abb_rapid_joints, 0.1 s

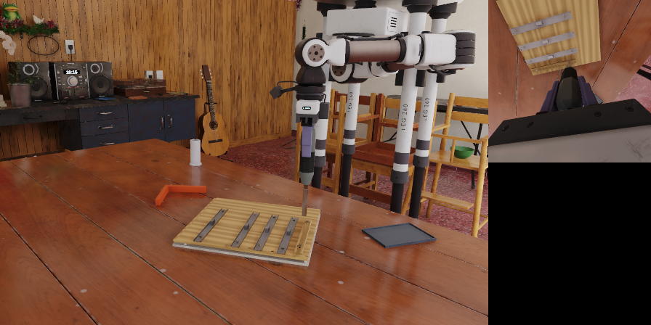R joints -71 98 89 116 -98 -88 22, 668 97 214, -1 1 -100, -92 -39 0, 34. Torso joints 677. Base. Camera 1497 557 439, -76 -60 -27, -62 78 2
MoveAbsJ [-70.8,98.1,88.8,116.1,-97.5,-88.3,21.8], vmax, fine, tool0;
g_MoveTo 33.6;
Set_torso [676.5];
Set_base [0.0,0.0,0.0];

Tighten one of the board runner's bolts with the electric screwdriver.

MoveAbsJ [-71.7,97.8,88.9,116.2,-97.3,-88.2,22.6], vmax, fine, tool0;
g_MoveTo 0.0;
Set_base [0.1,0.0,0.0];
